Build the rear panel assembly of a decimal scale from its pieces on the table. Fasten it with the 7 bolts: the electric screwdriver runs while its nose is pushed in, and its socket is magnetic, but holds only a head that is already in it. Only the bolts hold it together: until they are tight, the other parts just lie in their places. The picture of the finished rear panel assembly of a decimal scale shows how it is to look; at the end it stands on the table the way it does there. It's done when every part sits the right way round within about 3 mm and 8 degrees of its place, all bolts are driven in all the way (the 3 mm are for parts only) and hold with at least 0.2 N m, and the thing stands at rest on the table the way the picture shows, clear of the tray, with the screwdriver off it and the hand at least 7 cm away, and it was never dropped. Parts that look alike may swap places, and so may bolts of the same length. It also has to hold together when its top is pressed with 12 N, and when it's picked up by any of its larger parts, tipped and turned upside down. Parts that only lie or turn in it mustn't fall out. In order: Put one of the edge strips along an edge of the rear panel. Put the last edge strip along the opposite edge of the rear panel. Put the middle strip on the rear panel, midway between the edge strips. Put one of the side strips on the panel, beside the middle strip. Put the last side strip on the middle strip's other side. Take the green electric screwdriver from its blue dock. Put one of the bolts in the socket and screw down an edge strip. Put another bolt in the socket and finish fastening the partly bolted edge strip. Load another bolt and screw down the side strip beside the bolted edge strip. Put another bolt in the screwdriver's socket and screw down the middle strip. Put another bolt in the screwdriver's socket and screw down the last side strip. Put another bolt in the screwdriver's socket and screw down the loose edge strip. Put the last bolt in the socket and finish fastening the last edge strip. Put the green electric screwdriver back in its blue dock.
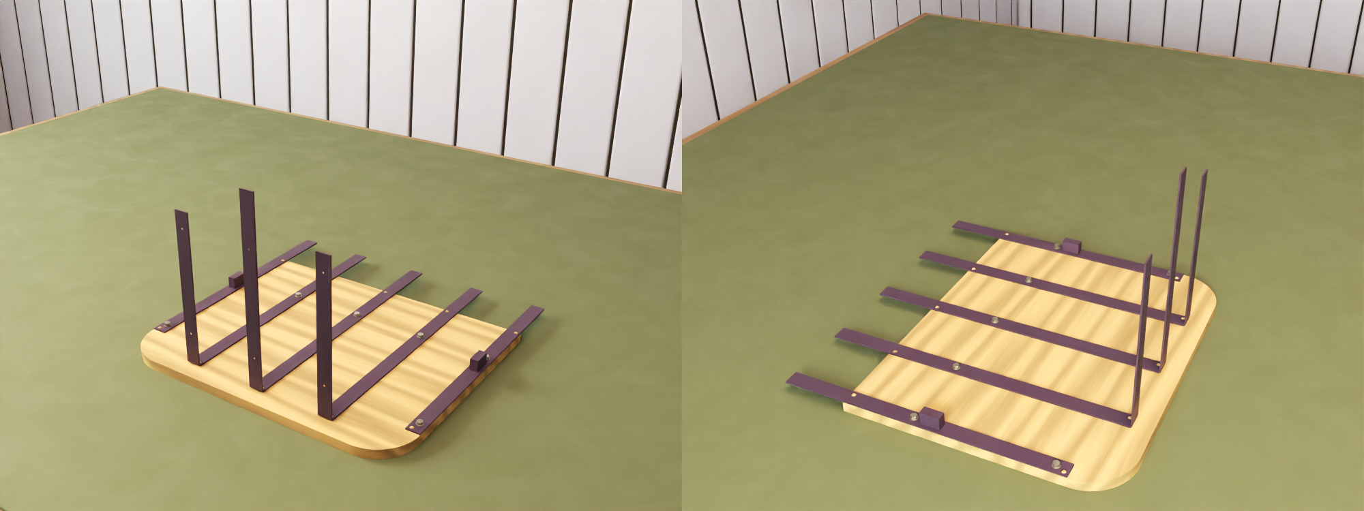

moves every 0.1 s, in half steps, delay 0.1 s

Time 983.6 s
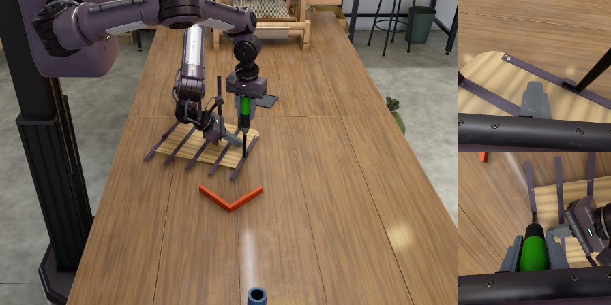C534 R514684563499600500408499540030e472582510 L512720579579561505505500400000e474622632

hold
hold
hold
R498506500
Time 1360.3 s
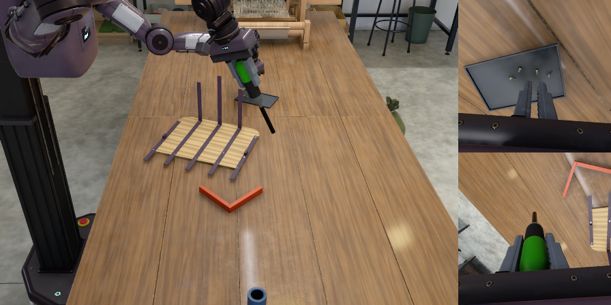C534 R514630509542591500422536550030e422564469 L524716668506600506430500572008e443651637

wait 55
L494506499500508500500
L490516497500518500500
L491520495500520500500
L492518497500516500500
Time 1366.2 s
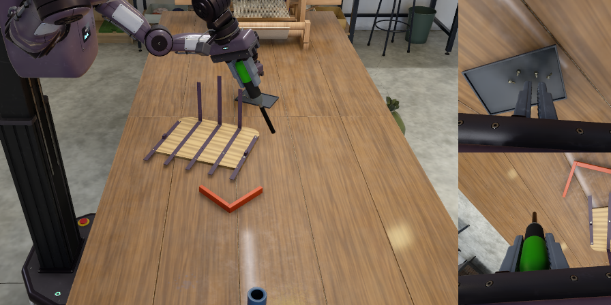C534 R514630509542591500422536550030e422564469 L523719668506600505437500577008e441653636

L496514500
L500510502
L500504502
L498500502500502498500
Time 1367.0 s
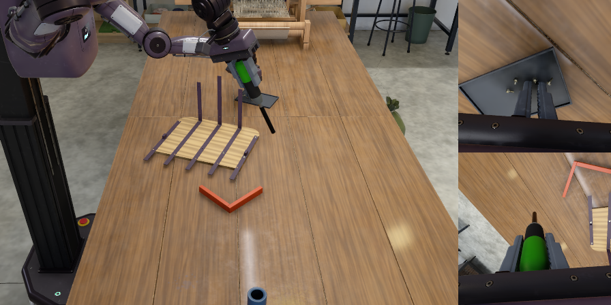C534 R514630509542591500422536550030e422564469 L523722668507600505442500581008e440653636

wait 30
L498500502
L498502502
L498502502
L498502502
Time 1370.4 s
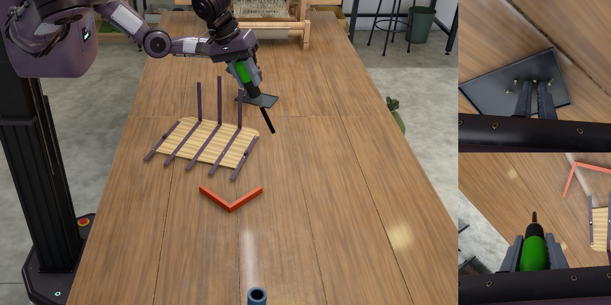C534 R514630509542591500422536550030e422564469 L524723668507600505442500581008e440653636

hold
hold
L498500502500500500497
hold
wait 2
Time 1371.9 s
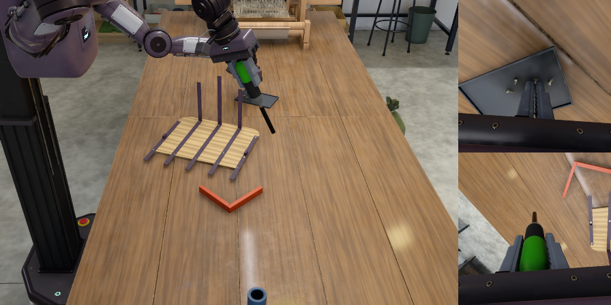C534 R514630509542591500422536550030e422564469 L524723668507600505442500581002e441653636

hold
L496500502500500500509
hold
hold
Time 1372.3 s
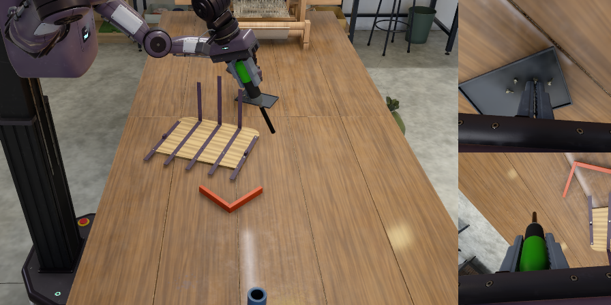C534 R514630509542591500422536550030e422564469 L524723668507600505442500581002e441653636

hold
hold
hold
hold
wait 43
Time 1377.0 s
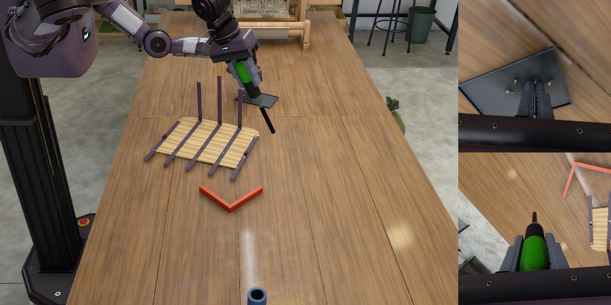C534 R514630509542591500422536550030e422564469 L524723668507600505442500581002e441653636

hold
hold
hold
hold
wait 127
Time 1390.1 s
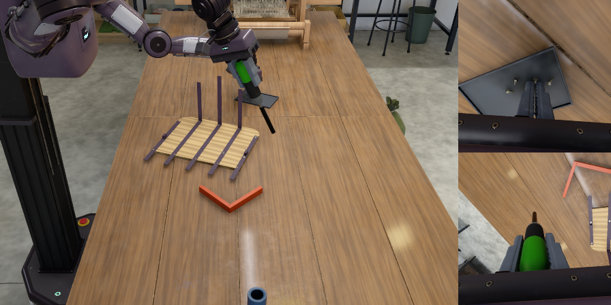C534 R514630509542591500422536550030e422564469 L524723668507600505442500581002e441653636

hold
hold
hold
hold
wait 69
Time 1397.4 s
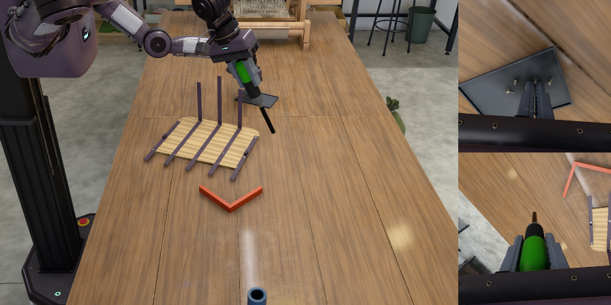C534 R514630509542591500422536550030e422564469 L524723668507600505442500581002e441653636

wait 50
L496500502500500500490
Le514484498
hold
L496490500e514486498
L496466500500502500500
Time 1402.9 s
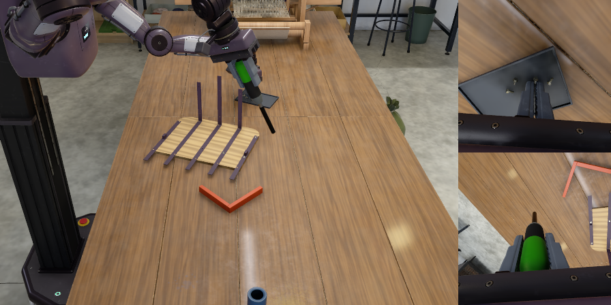C534 R514630509542591500422536550030e422564469 L523722668507600505442500581002e442651635

L498438500502512496500
L494420499509534493500
L491410495513552489500
L491402491514562485500
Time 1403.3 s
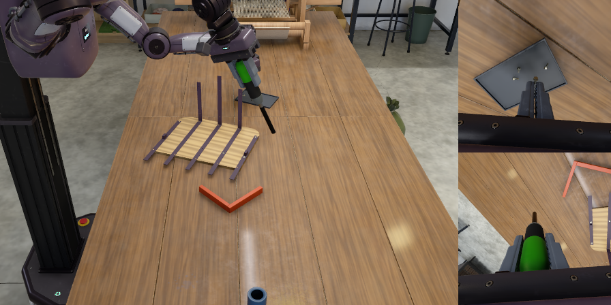C534 R514630509542591500422536550030e422564469 L523706667514599509462497592002e438656638

L493398487514566485500
L494398485516568486500
L490404483518568486500
L485412476520566486500
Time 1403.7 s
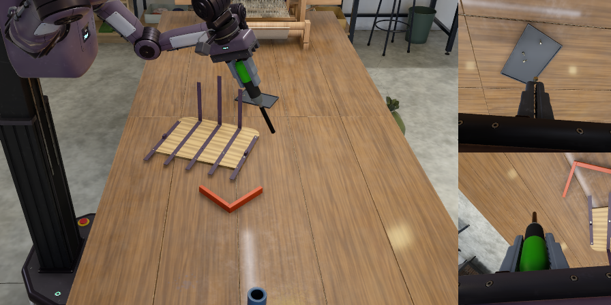C534 R514630509542591500422536550030e422564469 L522684664530595510511486598002e429660652

R493490509500498500500 L476430463524564487500
R485474526498494504500 L464456445530562487500
R474466549495488505500 L454478432536560488500e449520522
R465472574493484507500 L446490425538558486500
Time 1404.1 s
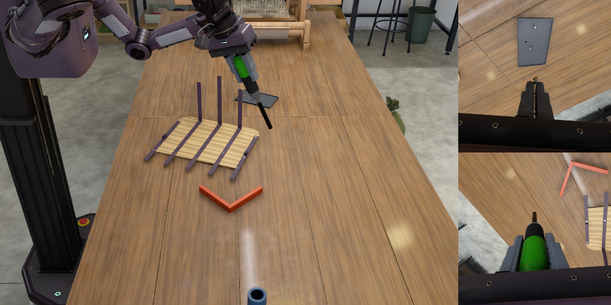C534 R511626515540592500418535546030e423561472 L515674651544589513552463577002e419664659

R457484592493482509500 L444494423538556486500
R454492601495478511500e526472551 L447496421540556486500
R454498603495478511500 L447496421540556486500
R454498605495478511500e525470563 L445494419538556488500
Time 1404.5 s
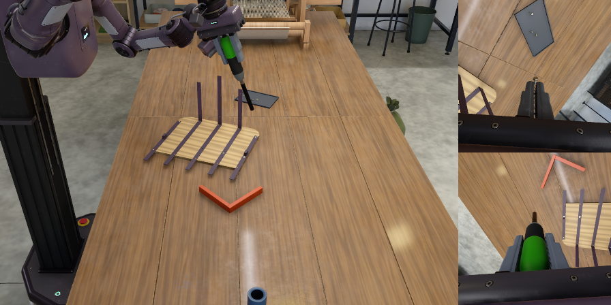C534 R502624536532595501410530531030e428555482 L503673634560579516571439534002e408664670

R452500603495478511500e518462571 L443494415538556488500
R452498603495478509500 L443492415538556486500
R457496596495480509500 L447492419536552486500
R463498580497484510500e517488562 L456494428533544490500
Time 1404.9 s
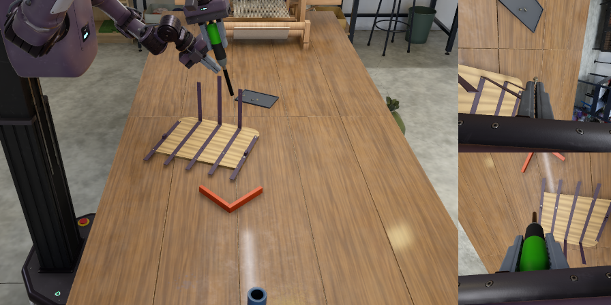C534 R492624558524597501404523514030e432549497 L491672616573568511569429485002e414648687

R468498569497486508500 L461494437529536491500
R470498565497486506500 L463498439529532491500e581418499
R469502563497486506500 L464502447531528492500
R469504561497486508500 L467508454533526492500
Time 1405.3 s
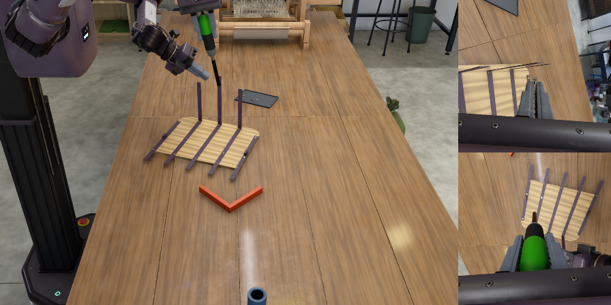C534 R485625574518598501402518503030e435547509 L483673604579561507556433452002e432627688

R469512561497484508500 L471516456537526490500
R468536567497480510500 L476544465546528487500
R468564565497476512500e529524560 L483570474554530484500
R476586548499474512500 L490582481558530485500e567478387
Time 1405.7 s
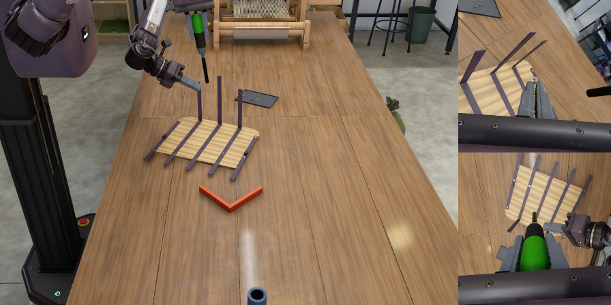C534 R479633589510599500401510488030e439549522 L478683597586550508536450421002e450616671

R483594528501478512500 L490584483558528487500e550500385
R486590516501480510500 L490578485552526488500
R488580513499484508500 L492566485546524489500
R489568511499488506500 L491556487539520490500
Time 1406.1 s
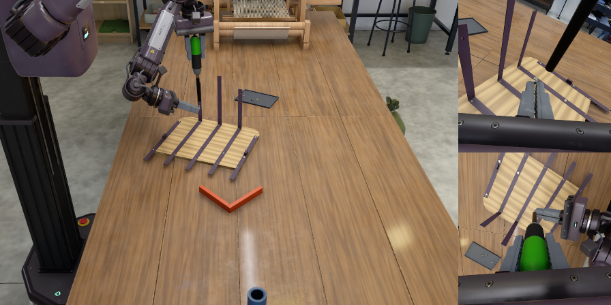C534 R476653594502600500404502473030e447559528 L477700594593537507514484402002e458618648

R491558509500490504500 L491548491531516492500
R494546503 L493540493519510494500
R498532498 L496532496508504499500
R498516498 L498518498
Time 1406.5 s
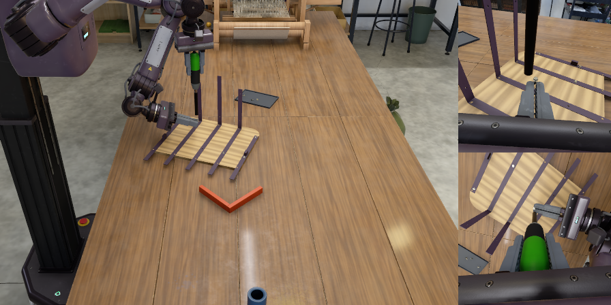C534 R475665595500600500405500468030e450565531 L476710592595532505505500400002e457624639

L498504500
hold
R496496498
hold
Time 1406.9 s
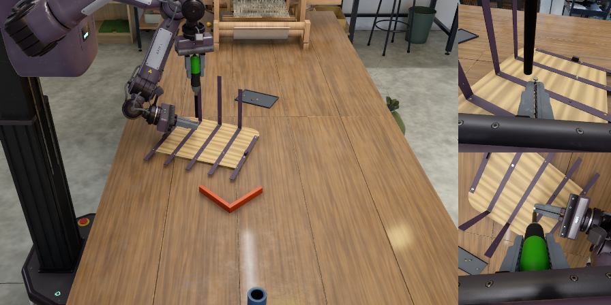C534 R475665595500600500405500468030e451565531 L476710592594532505505500400002e457625639

hold
hold
hold
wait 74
R499500494
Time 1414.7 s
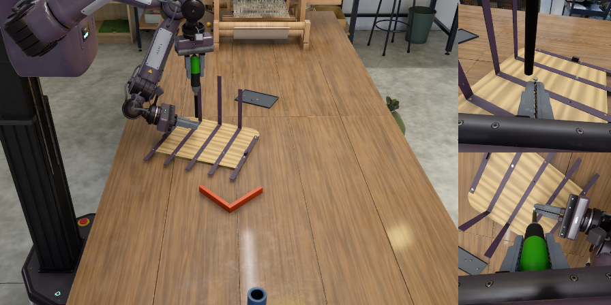C534 R475665595500600500405500468030e451565531 L476710592594532505505500400002e457625639

R501504490
R501504488
R501504488
R501502492
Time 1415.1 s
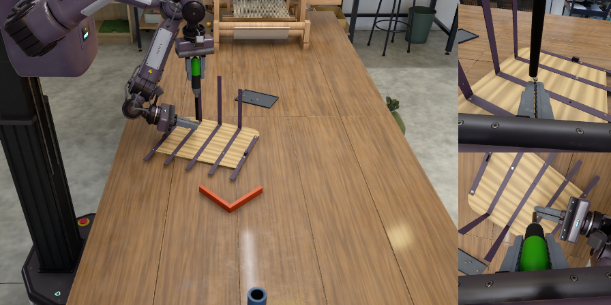C534 R476667593500600500405500468030e451566529 L476710592594532505505500400002e457625639

hold
hold
hold
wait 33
R496500498
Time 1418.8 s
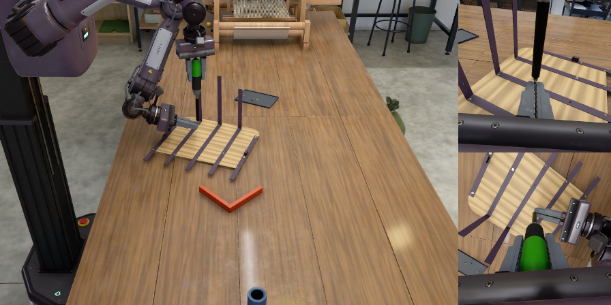C534 R476667593500600500405500468030e451566529 L476710592594532505505500400002e457625639

R496504498
R498504498500514500500
R498502500500528500500
R498498500500536500500
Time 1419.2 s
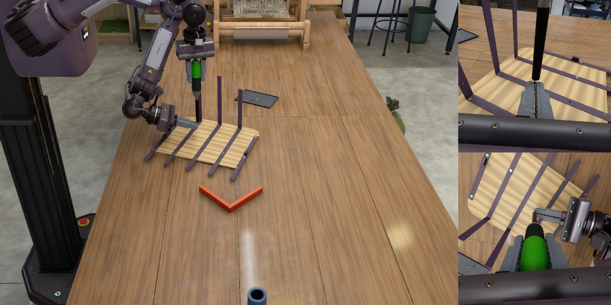C534 R476668593500600500402500479030e452568529 L476710592594533505505500400002e457625640

R498498500500538500500 L498496500500500498500
R498498500500538500500
R498500498502536498500
R498500498502536498500
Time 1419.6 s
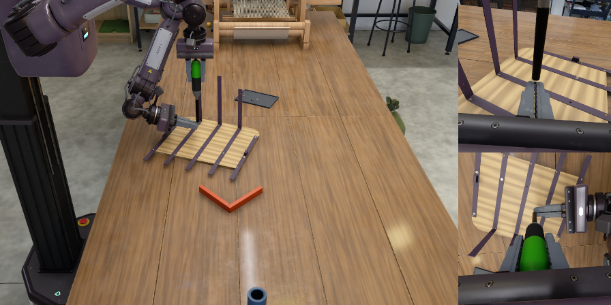C534 R476668593500600500400500507030e453570527 L476710592595532505505500400002e457625639

R498498500500538500500
R498498500500538500500
R498498500500536500500e502508500
R498498500500536500500
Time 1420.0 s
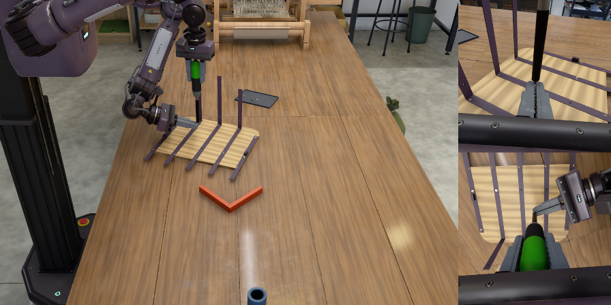C534 R476668593499600500407500536030e454573527 L476710592595532505505500400001e457625639

R498496500500536498500
R498496498500536498500
R498498498500538500500
R498498498500538500500
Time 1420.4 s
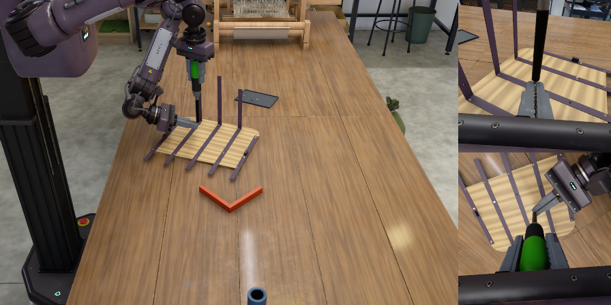C534 R476668593500600499421500561030e455575526 L476710592595532505505500400001e457625639

R498498500500534498500
R498496500500510498500
R498496500500482500500e496492504
R498498500500478500500
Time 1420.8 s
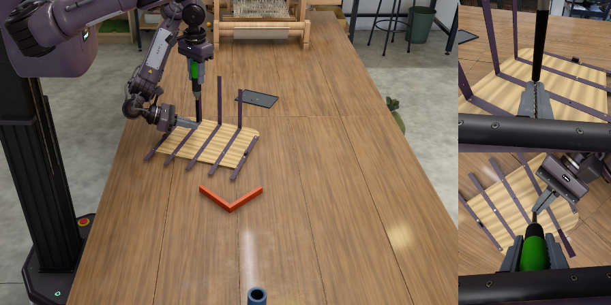C534 R476668593500600499425500567030e455576526 L476710592595532505505500400002e457625639

R498498500500490498500
hold
hold
hold
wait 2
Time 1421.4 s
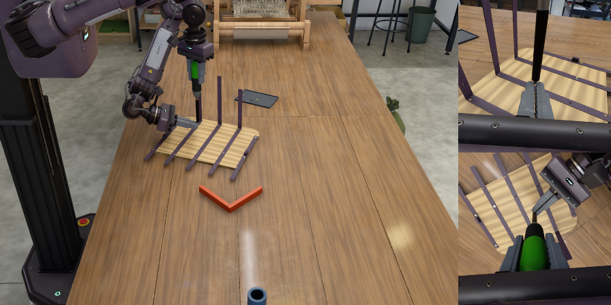C534 R476668593500600499423500563030e455575526 L476710592595532505505500400002e457625640

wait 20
L498500500500500500514
L498500500500500500508
hold
hold
hold
hold
L498498498
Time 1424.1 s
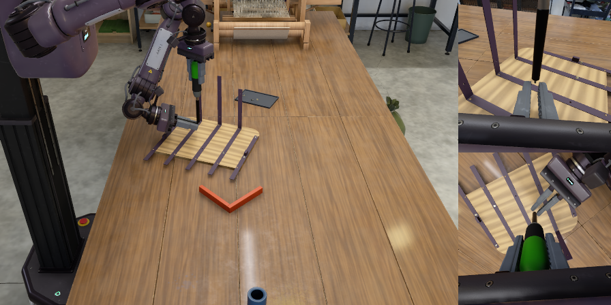C534 R476668593500600499423501563030e455575526 L476710592595532505505500400009e457625640

hold
R496496498
hold
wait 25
L498506500
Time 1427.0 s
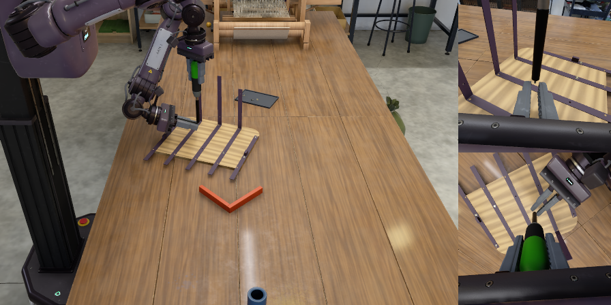C534 R476668593500600499423501563030e455575526 L476710592595532505505500400009e457625640

L498518500500500504503
R501498492 L500522498501500512503
R505498478 L504516498499500522491
R506500466500498500500 L504512500499500530500
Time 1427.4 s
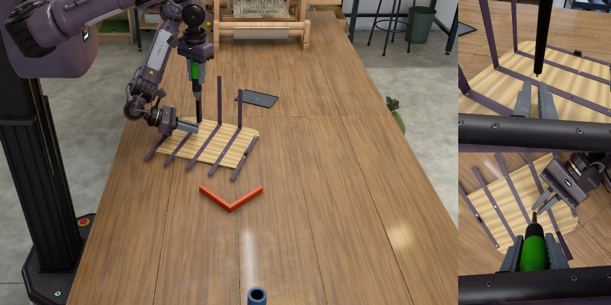C534 R477668591500600499423501563030e455575524 L476714592591541505505500400009e456626644

R507502460500492500500 L504510498498500532500
R509508459500484500500 L502512498499500528500
R509514461500474500500e499496476 L502516500499502522500
R506520464500470500500 L500518500498502514500
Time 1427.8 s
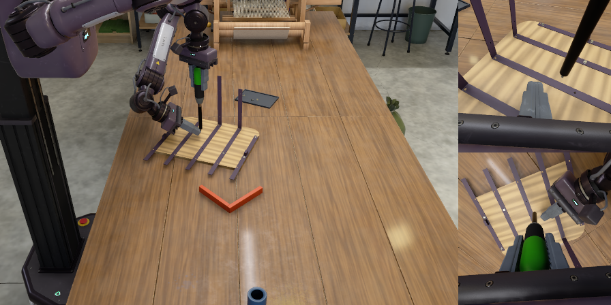C534 R479671582500600500415500553030e455575517 L477718592580559505505501400000e452630659

R506522468500470500500 L500516500
R503524476500478500500 L498512500
R501522490
R498516498
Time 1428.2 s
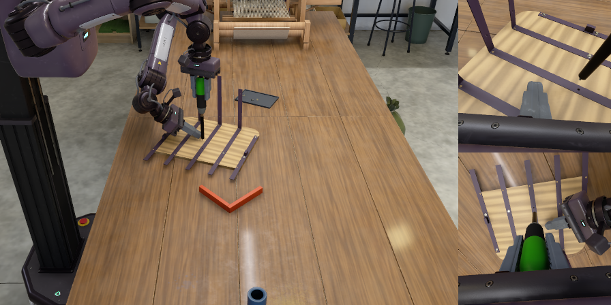C534 R480677577500600500408500539030e455576515 L477720592579561504505500400000e451630659

hold
hold
hold
hold
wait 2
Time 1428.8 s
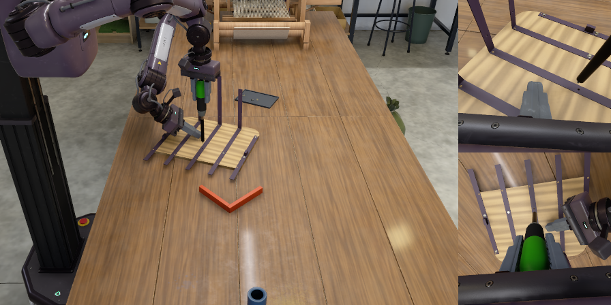C534 R480677578500600500408500540030e456577515 L477720592579561504505500400000e451630659

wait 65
R498500498
R496504496
R495506493
R495506493
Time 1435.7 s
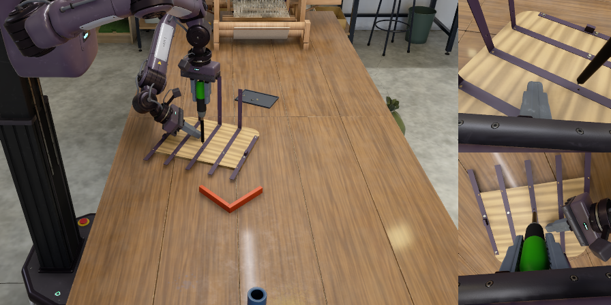C534 R480679577500600500408500540030e456577514 L477720592579561504505500400000e451630659

R497506492
R497508492
R496506496
R496504498
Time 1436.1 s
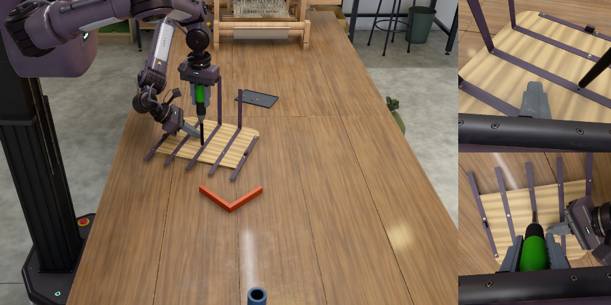C534 R480681576500600500408500540030e456579513 L477720592579561504505500400000e451630659

R496504500
R498504500
R498502500
R498502498
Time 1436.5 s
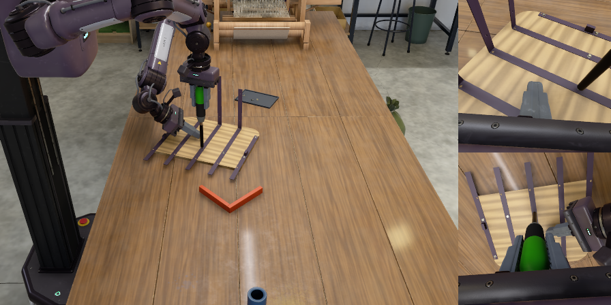C534 R480682576500600500408500540030e456579514 L477720592579561504505500400000e451630659

hold
R500500500
hold
hold
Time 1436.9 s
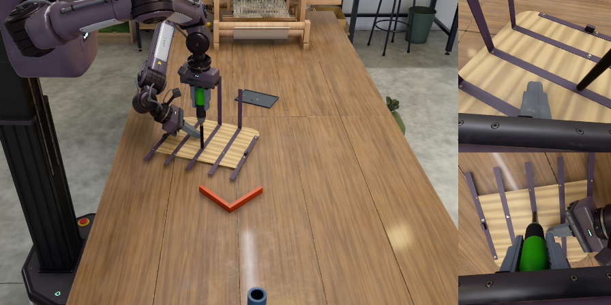C534 R480683576500600500408500540030e456580514 L477720592579561504505500400000e451630659

R498498502
R496498502
hold
R496498500
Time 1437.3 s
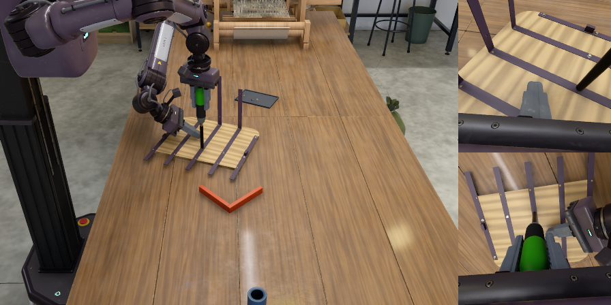C534 R480683576500600500408500540030e456580514 L477720592579561504505500400000e451630659

R496498498
hold
R498498498
R498500498
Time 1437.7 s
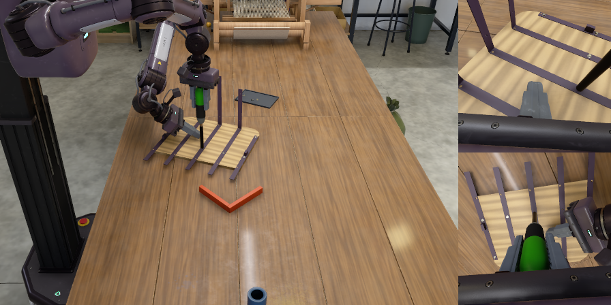C534 R480683576500600500408500540030e456580514 L477720592579561504505500400000e451630659

hold
R500500500
hold
R498500500
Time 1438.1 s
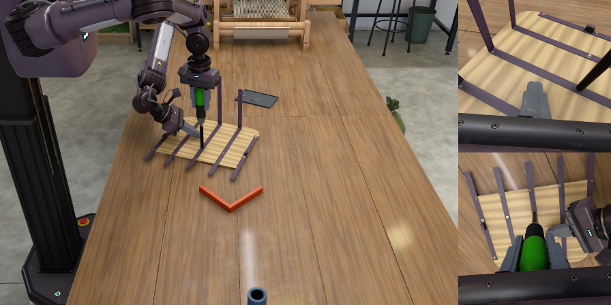C534 R480683576500600500408500540030e456580514 L477720592579561504505500400000e451630659

hold
hold
R498502500
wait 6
R498504500e500498504
hold
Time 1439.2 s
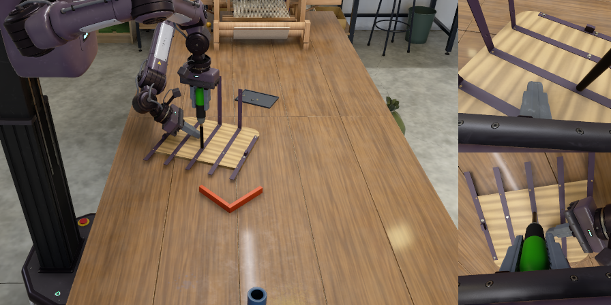C534 R480683576500600500408500540030e456580514 L477720592579561504505500400000e451630659

hold
hold
hold
R498504498
hold
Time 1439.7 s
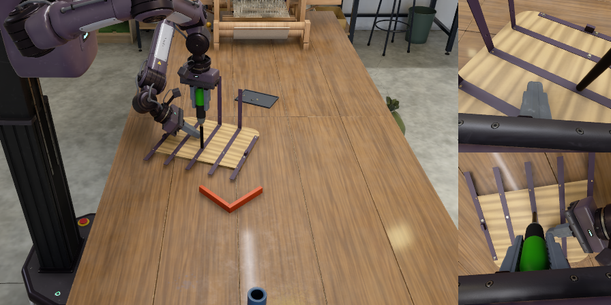C534 R480683576500600500408500540030e456579514 L477720592579561504505500400000e451630659

R498504500
hold
hold
hold
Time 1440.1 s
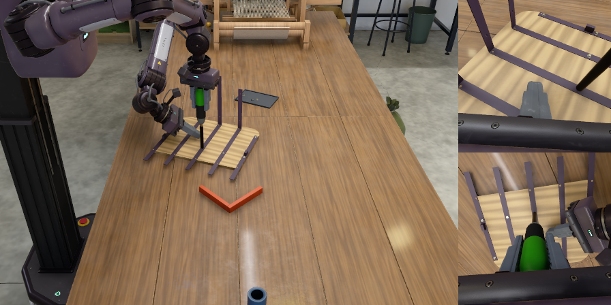C534 R480683576500600500408500540030e456579514 L477720592579561504505500400000e451630659

hold
hold
hold
R498506498
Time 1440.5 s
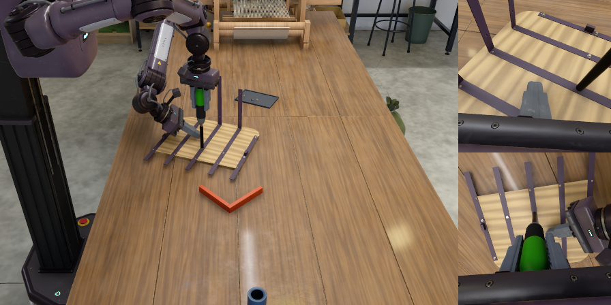C534 R480683576500600500408500540030e456579514 L477720592579561504505500400000e451630659

hold
hold
hold
R496506500
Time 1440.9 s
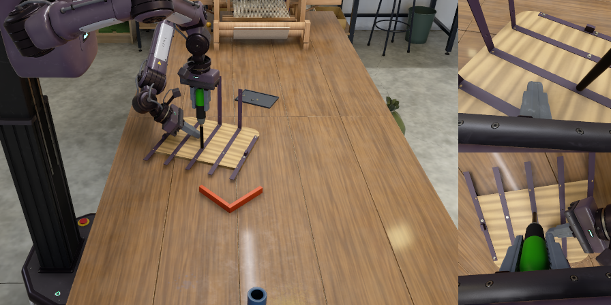C534 R480683576500600500408500540030e456580514 L477720592579561504505500400000e451630659

hold
hold
hold
R498506500
